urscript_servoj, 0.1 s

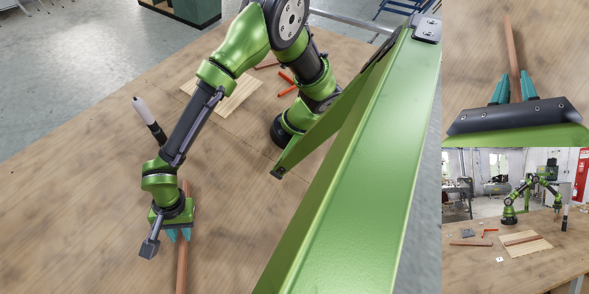R joints -55 43 23 89 4 44 97, 93 529 63, -31 35 -88, 75 66 0, 26. Camera 19 449 527, 29 -37 -88, -79 -61 0
servoj([-0.9518, 0.7496, 0.4009, 1.5527, 0.0624, 0.7599, 1.6884])
rq_move(185)

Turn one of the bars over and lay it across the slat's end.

servoj([-0.9541, 0.7727, 0.3990, 1.5537, 0.0703, 0.7329, 1.6862])
